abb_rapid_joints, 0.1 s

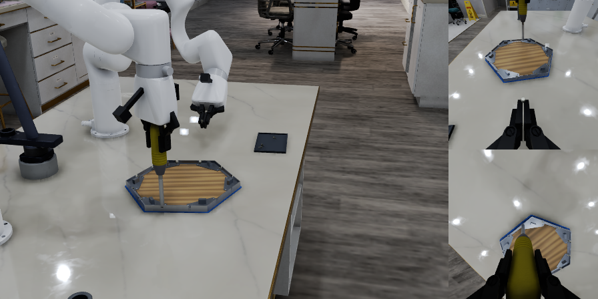R joints 15 -10 14 134 3 55 146, 413 -134 186, -1 0 -100, -87 49 1, 34. L joints -60 13 42 143 53 63 -148, 410 259 93, 0 -85 -52, -100 0 0, 2. Camera 814 -1153 620, -22 89 -39, 97 23 -2
T_ROB_R: MoveAbsJ [14.8,-9.7,13.6,134.3,3.2,55.5,145.6], vmax, fine, tool0;
T_ROB_R: g_MoveTo 34.0;
T_ROB_L: MoveAbsJ [-59.8,13.4,41.9,143.1,53.5,63.3,-147.9], vmax, fine, tool0;
T_ROB_L: g_MoveTo 1.9;

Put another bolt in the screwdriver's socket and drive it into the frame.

T_ROB_R: MoveAbsJ [15.7,-10.4,12.8,133.6,2.9,56.5,135.5], vmax, fine, tool0;
T_ROB_R: g_MoveTo 0.3;
T_ROB_L: g_MoveTo 0.0;
